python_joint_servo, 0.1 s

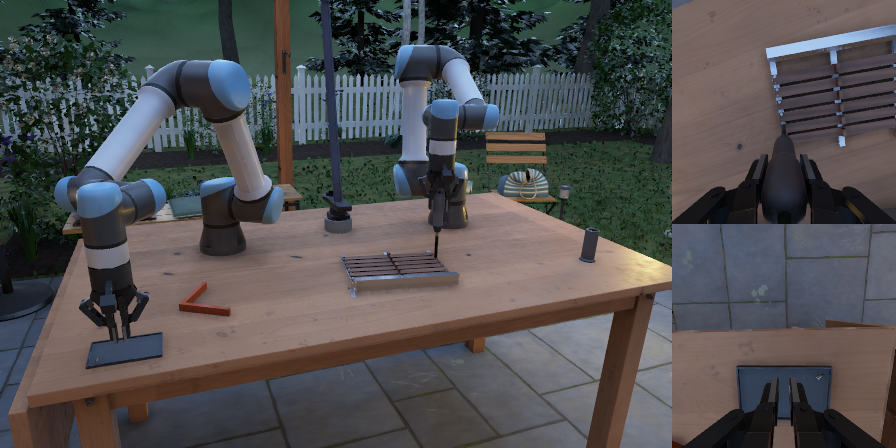R joints -36 30 93 123 90 -35, 656 -692 80, 0 1 -100, -2 -100 -1, 11. L joints 17 -13 126 114 90 -3, 379 185 189, 3 0 -100, -34 -94 -1, 34. Camera 1639 -570 612, -90 31 -32, 32 95 1
right.servo_j([-0.636, 0.519, 1.623, 2.141, 1.573, -0.617])
right.gripper.move(0.011)
left.servo_j([0.290, -0.227, 2.191, 1.995, 1.570, -0.053])
left.gripper.move(0.034)

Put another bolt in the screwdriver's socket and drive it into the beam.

left.servo_j([0.292, -0.234, 2.198, 2.000, 1.572, -0.051])
left.gripper.move(0.024)
